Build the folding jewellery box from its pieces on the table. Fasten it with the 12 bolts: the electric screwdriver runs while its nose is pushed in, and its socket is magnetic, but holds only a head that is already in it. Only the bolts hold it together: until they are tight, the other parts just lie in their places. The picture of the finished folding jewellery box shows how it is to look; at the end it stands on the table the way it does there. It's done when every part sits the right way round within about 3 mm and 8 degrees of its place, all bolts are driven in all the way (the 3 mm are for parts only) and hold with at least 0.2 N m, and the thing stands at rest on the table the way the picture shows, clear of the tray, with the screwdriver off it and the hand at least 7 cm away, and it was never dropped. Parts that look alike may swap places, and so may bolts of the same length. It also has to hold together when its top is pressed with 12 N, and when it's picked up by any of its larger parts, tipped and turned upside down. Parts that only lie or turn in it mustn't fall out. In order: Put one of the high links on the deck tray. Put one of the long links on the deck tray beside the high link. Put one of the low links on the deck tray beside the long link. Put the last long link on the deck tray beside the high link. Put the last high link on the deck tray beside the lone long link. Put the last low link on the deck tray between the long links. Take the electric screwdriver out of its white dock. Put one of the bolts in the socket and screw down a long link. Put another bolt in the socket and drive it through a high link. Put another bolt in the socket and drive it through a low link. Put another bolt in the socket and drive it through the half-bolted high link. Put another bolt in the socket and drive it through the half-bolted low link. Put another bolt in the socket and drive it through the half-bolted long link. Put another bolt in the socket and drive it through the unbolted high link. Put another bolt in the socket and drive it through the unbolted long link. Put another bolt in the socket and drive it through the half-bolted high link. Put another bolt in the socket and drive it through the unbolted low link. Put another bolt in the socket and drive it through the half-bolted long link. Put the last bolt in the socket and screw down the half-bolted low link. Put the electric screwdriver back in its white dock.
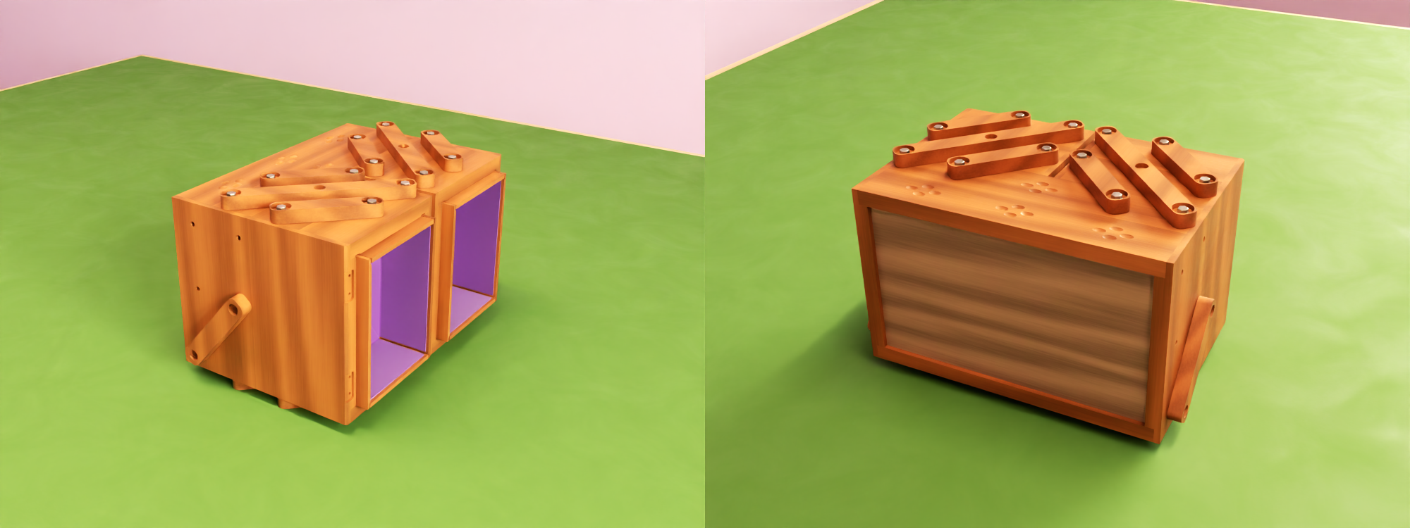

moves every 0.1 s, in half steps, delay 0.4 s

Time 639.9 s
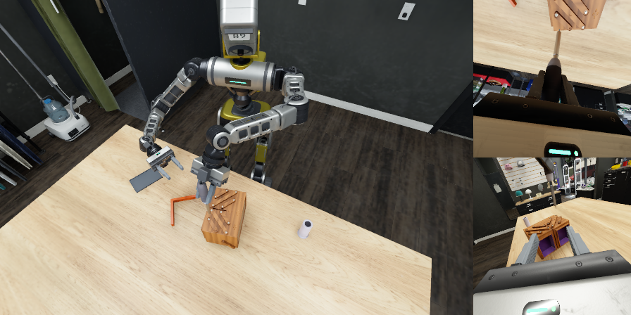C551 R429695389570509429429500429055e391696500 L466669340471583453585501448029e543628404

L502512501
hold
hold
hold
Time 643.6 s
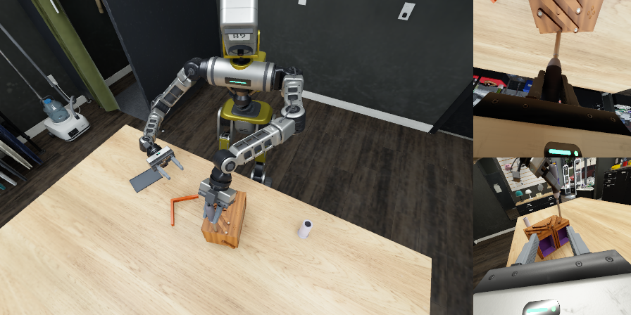C551 R429695389570508429429500429055e391696500 L470684333472583453586500449029e543637402

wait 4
L500500500
L500502500
L500506500
L500510500
L500512500
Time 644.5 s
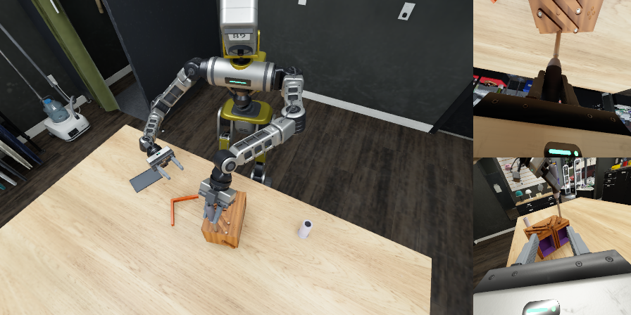C551 R429695389570508429429500429055e391696500 L470684333472583453586500449029e543637402

L498516499
hold
L500512500
L501512498
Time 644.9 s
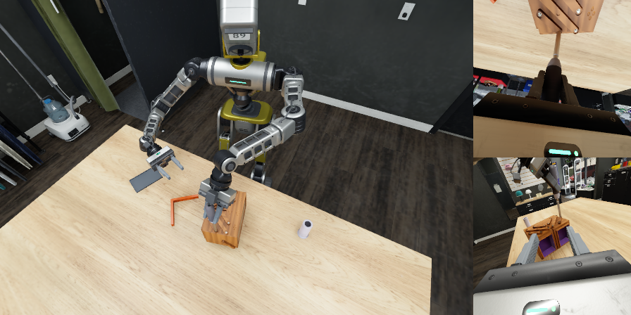C551 R429695389570508429429500429055e391696500 L470685333472583452586500449029e542638402

hold
L499514497
hold
hold
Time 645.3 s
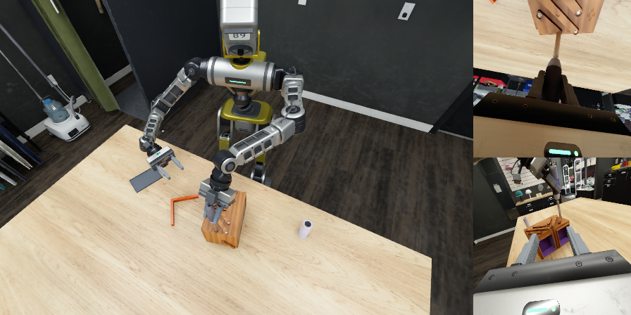C551 R429695389570508429429500429055e391696500 L470685333472583452586500449029e543638402

hold
L501514498
hold
hold
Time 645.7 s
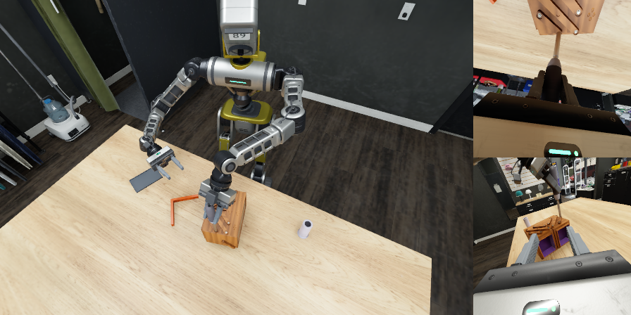C551 R429695389570508429429500429055e391696500 L470685333472583452586500449029e542638402

hold
L498514499
hold
hold
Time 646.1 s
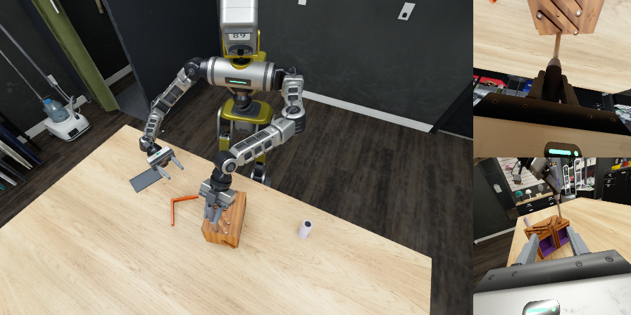C551 R429695389570508429429500429055e391696500 L470686333472583452586500449029e543638402

L499514497
hold
hold
hold
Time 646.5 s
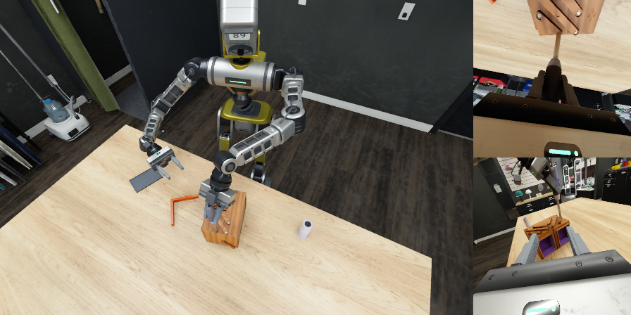C551 R429695389570508429429500429055e391696500 L470686333472583452586500449029e542638402

L499514497
hold
hold
hold
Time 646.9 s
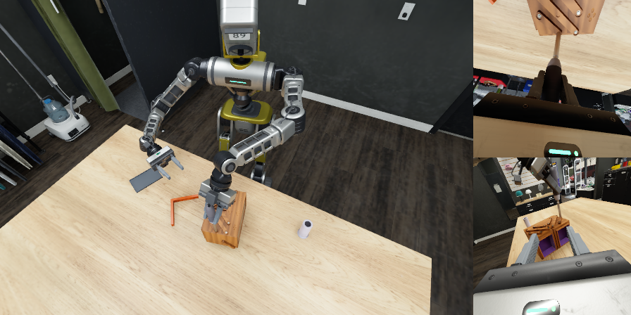C551 R429695389570508429429500429055e391696500 L470686333472583452586500449029e542638402

L498514499
L498516499
hold
L501514498
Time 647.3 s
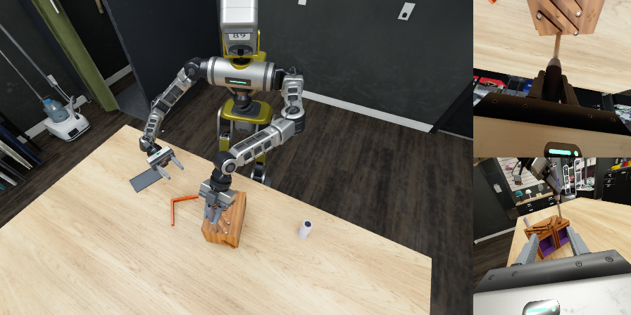C551 R429695389570508429429500429055e391696500 L470686333472583452586500449029e542638402

hold
hold
L500516500
hold
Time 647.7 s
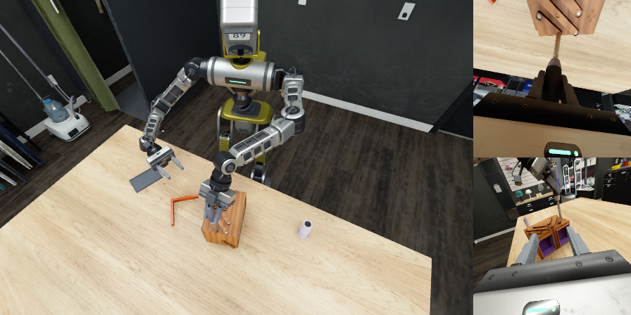C551 R429695389570508429429500429055e391696500 L469686333472583452586500449029e542638402

hold
hold
L500516500
hold
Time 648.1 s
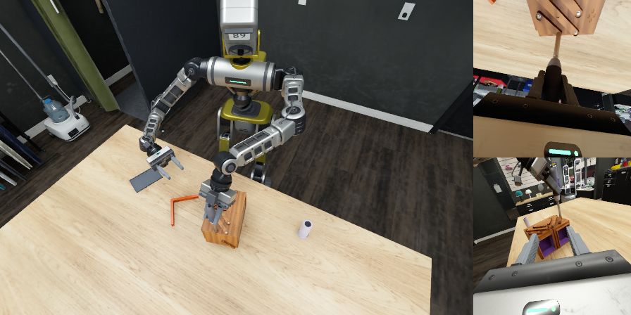C551 R429695389570508429429500429055e391696500 L470687333472583452586500449029e543638402

hold
L500516500
hold
L501516498
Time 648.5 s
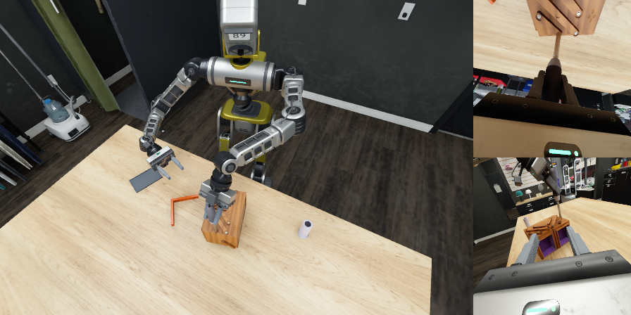C551 R429695389570508429429500429055e391696500 L470687333472583452586500449029e543638402

hold
hold
L499514497500498500500
L499506497500496500500
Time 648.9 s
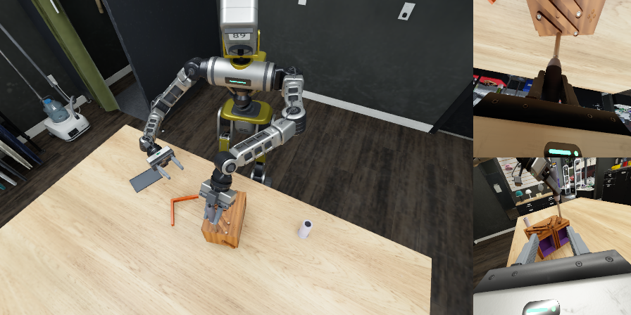C551 R429695389570508429429500429055e391696500 L470687333472583452586500449029e543639402

L498498499500494500500
L498496499
L498496499500498500500
L500496500
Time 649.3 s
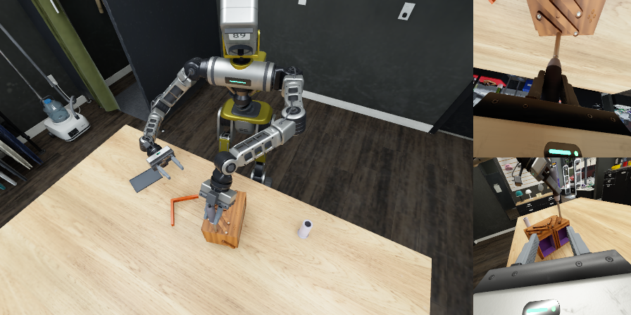C551 R429695389570508429429500429055e391696500 L470687333472583452587500450029e543639402

hold
hold
hold
hold
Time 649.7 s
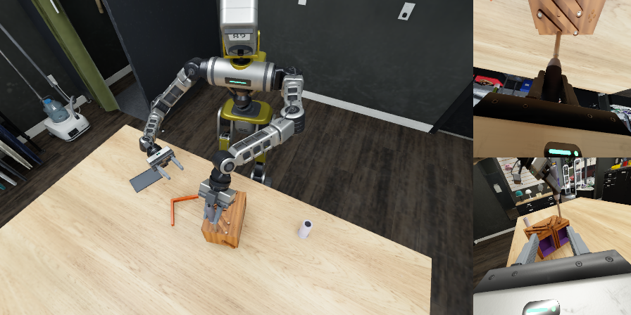C551 R429695389570508429429500429055e391696500 L470686333474583452588500452029e542638402

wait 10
L500496500
hold
hold
hold
hold
hold
hold
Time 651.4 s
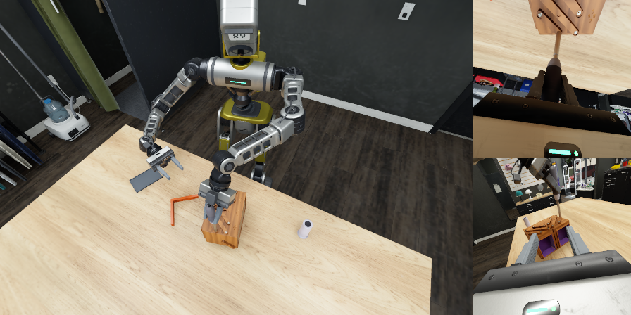C551 R429695389570508429429500429055e391696500 L470686333474583452588500452029e542638402

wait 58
L500490500
L500478500
L509462501
L530448504501496498500
L554440507503488499500
L581450514503482499500
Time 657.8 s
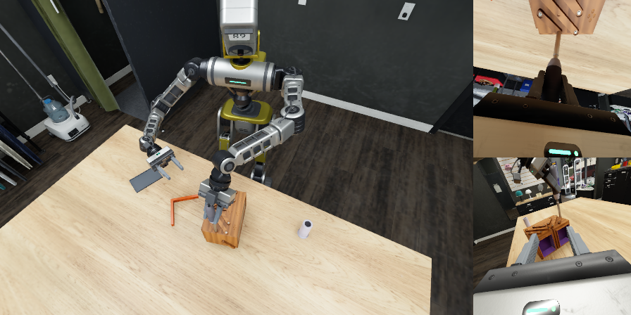C551 R429695389570508429429500429055e391696500 L470684333473583451588500452029e542637402

L598466515503478499500e583466506
L608478514503474499500
L611488518503474499500
L610494519503474499500
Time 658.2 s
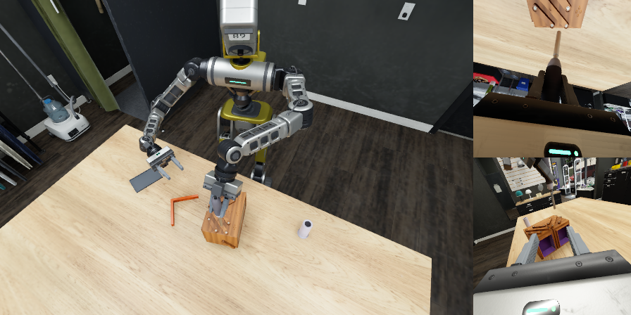C551 R429695389570508429429500429055e391696500 L478673334477584450591500458029e548632403

L610498519503474499500
L610502519501474498500
L612508519501474498500
L613514517501474498500
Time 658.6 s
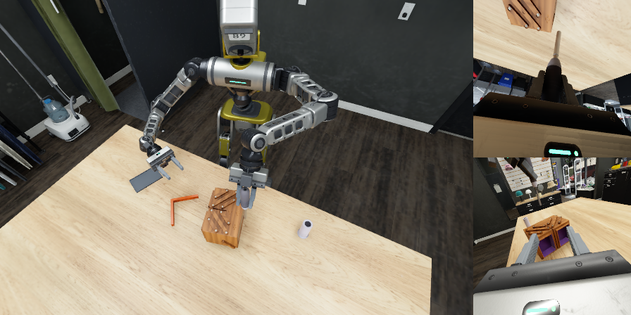C551 R429695389570508429429500429055e391696499 L502669338486584448597500475029e567626405

L612516516500474500500e569508537
L610520515498474499500
L605526516498474499500
L596534516498474499500
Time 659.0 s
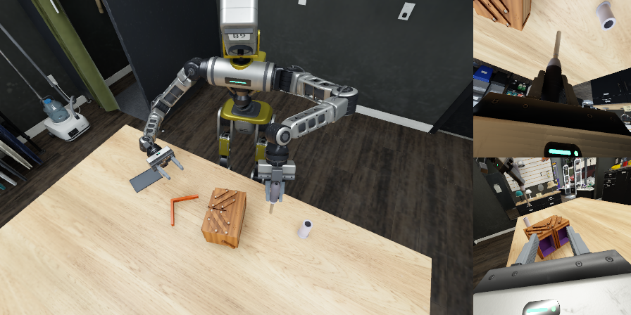C551 R429695389570508429429500429055e391696500 L526670342497585447600500495029e585626411

L581544516498478499500
L560550513498486499500
L535548507
L517538503500498500500
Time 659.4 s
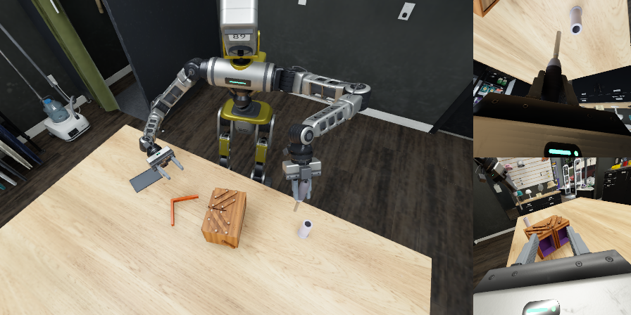C551 R429695389570508429429500429055e391696499 L549675346508584446599500514029e599629420

L504524500
L500510500
hold
hold
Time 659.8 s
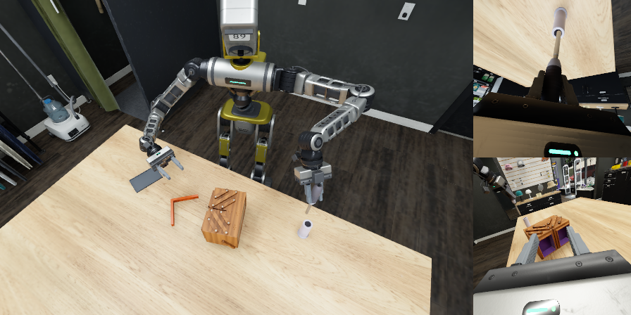C551 R429695389570508429429500429055e391696499 L561685348513583446597500523029e607635425

hold
hold
hold
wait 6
L498500499
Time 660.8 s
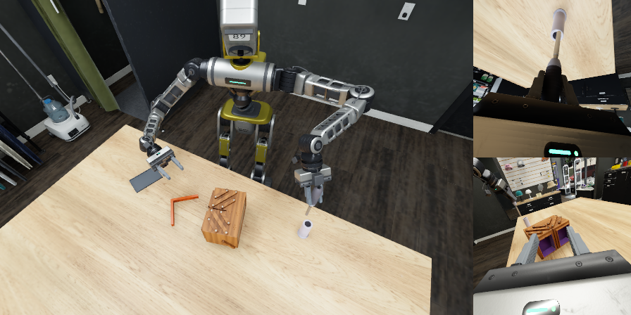C551 R429695389570508429429500429055e391696500 L561688348513583446597500523029e607636425

L500504493
L503508483
L508512472
L507520469
L503530479e488502488
L502542489
L502548497
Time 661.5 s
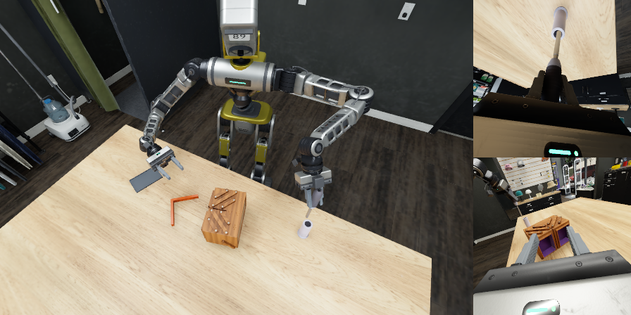C551 R429695389570508429429500429055e391696500 L562689345513583446597500523029e606636424

L500552500
L499552502
L499552502
L500552500
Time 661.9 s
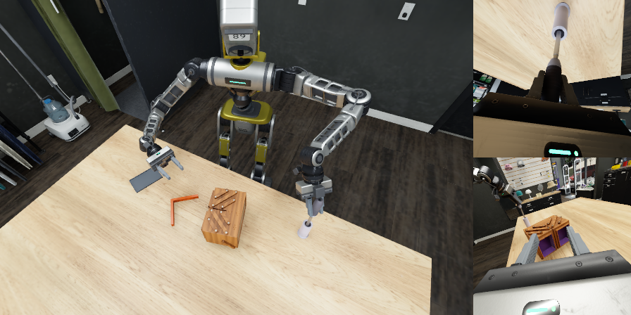C551 R429695389570508429429500429055e391696499 L563697341513583446597500524029e604637422

L500548500
L500538500
L500528500
L502520501
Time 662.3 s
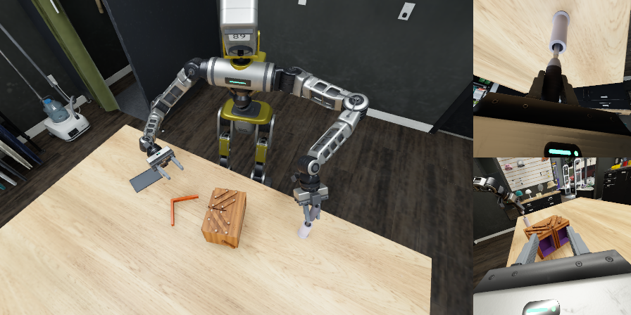C551 R429695389570508429429500429055e391696500 L562709341513583446597500524029e603641420

L502516501
L500510500
L499506502
hold
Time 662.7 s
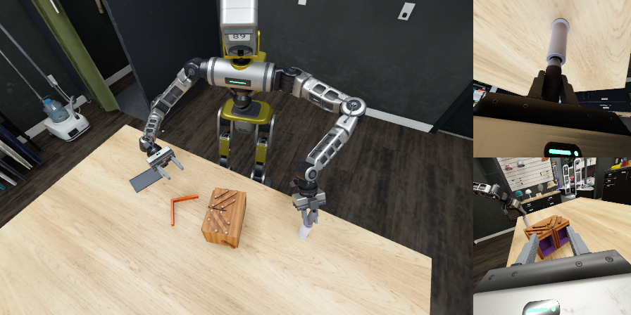C551 R429695389570508429429500429055e391696500 L563717341513583446597500524029e601645419

hold
hold
L498502499
hold
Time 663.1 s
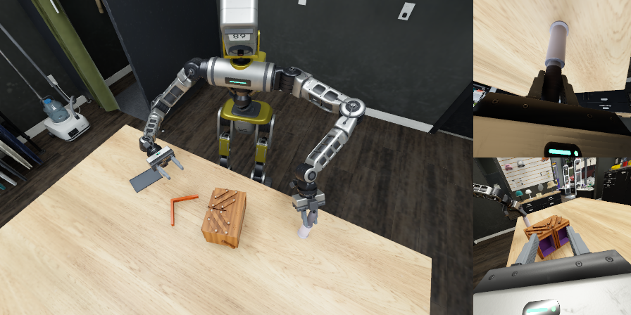C551 R429695389570508429429500429055e391696500 L563719341514583446597500524029e601646419

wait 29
L498504499500500500527
hold
hold
hold
hold
hold
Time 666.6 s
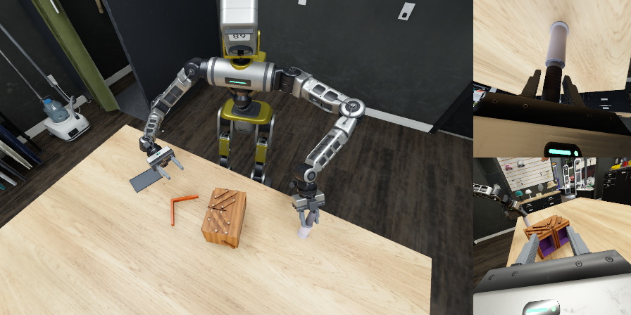C551 R429695389570508429429500429055e391696500 L562720341514583446597499524056e601646418

L500500504
L497500517
L494498534e513492510
L490498548
L487494553
L490482552
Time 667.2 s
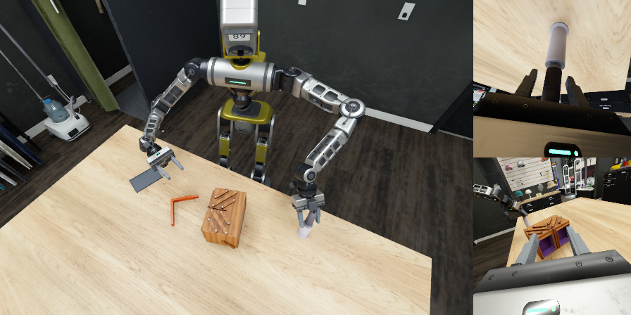C551 R429695389570508429429500429055e391696499 L562720342514583446597499524056e601646418

L490464540
L492452528
L495454516
L498466511
